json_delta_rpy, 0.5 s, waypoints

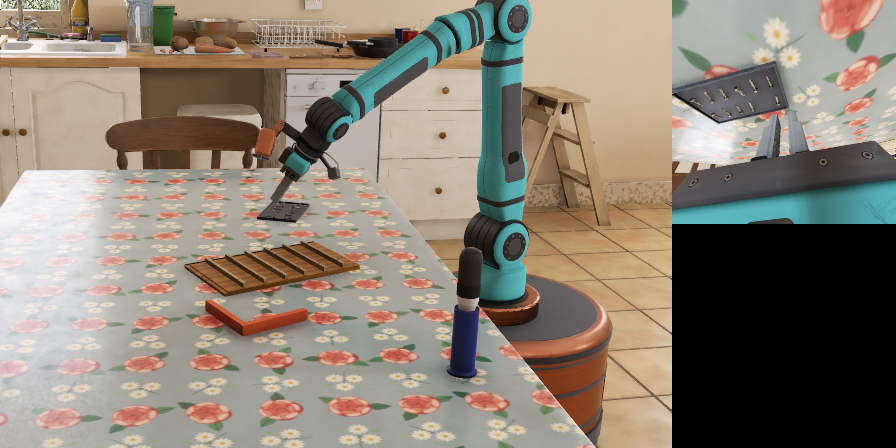R 676 -189 821, 31 -42 -85, 81 59 0, 12. Base. Camera 1953 1412 1395, -65 -70 -30, -74 67 3

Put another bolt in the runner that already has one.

{"arm": {"position": {"x": -51.2, "y": -24.5, "z": 0.1}, "rotation": {"roll": -9.2, "pitch": -6.2, "yaw": 7.8}}, "base": {"forward": -0.1, "left": -0.1, "turn_left": 0.0}}
